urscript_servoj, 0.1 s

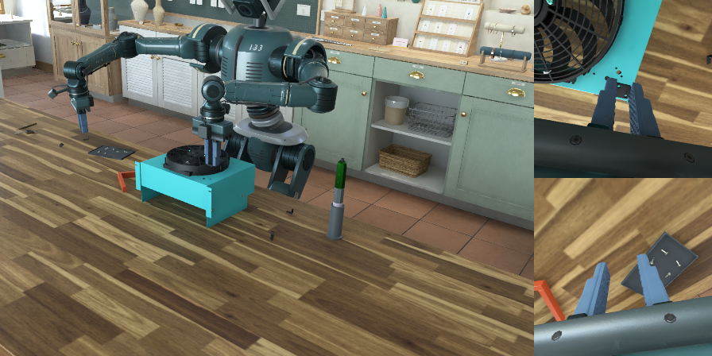R joints 83 69 -92 86 -91 86 42, 449 -448 133, -9 -1 -100, -44 -90 4, 33. L joints 86 42 -84 92 -93 93 -128, 501 209 194, -1 0 -100, -4 100 0, 16. Torso joints 388. Base. Camera 1641 1207 770, -75 -53 -38, -59 80 5
servoj([1.4488, 1.2091, -1.6060, 1.4939, -1.5835, 1.5061, 0.7392]) # right
rq_move(180) # right
servoj([1.4972, 0.7369, -1.4691, 1.6029, -1.6220, 1.6274, -2.2404]) # left
rq_move(219) # left
set_torso([0.388])
set_base([0.000, 0.000, 0.0000])

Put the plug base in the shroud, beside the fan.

servoj([1.4648, 1.2484, -1.6539, 1.4347, -1.5746, 1.4623, 1.0090]) # right
servoj([1.4796, 0.7103, -1.4788, 1.5669, -1.6385, 1.6057, -2.2763]) # left
rq_move(255) # left
set_base([0.000, 0.000, -0.0001])
